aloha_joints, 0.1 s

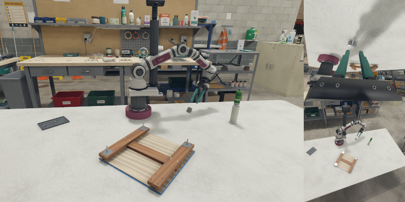R joints -100 60 67 -49 109 125, -6 381 840, 34 -52 -78, 82 57 -2, 30. Camera 1093 -66 1278, -92 13 -36, 13 99 2
[-1.744, 1.049, 1.169, -0.864, 1.900, 2.174, 0.38]

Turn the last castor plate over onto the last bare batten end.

[-1.751, 1.213, 0.929, -0.991, 2.152, 2.087, 0.38]
